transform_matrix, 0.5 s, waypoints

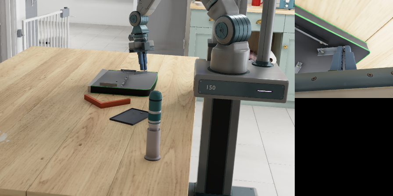R -225 -362 54, 18 16 -97, -66 75 0, 5. Base. Camera 1964 -152 581, -95 -8 -29, -10 99 4
matrix: -0.729 -0.661 0.177 -0.225 -0.642 0.750 0.158 -0.362 -0.237 0.002 -0.971 0.054; gripper: 0.005
base: 0.000 0.000 0.000

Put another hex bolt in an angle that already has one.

matrix: -0.729 -0.661 0.176 -0.225 -0.642 0.750 0.158 -0.363 -0.237 0.002 -0.972 0.049; gripper: 0.000
